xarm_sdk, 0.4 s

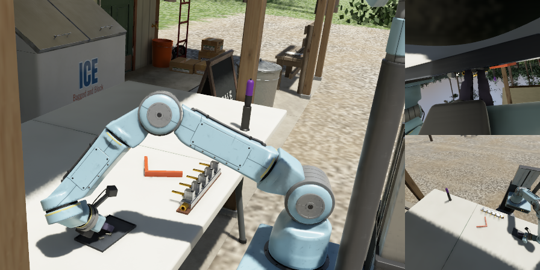R 557 97 17, -21 -73 -65, 96 -28 0, 8. Base. Camera -12 1024 720, 31 -88 -36, -93 -36 9
arm.set_servo_cartesian([557.4, 97.2, 17.1, 179.9, 49.7, 73.7])
arm.set_gripper_position(95)
base.move(0.0, 0.0, 0.0)

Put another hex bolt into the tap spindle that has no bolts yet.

arm.set_servo_cartesian([555.9, 90.4, 35.4, 180.2, 49.2, 74.0])
arm.set_gripper_position(0)
base.move(0.0, -0.2, 0.0)
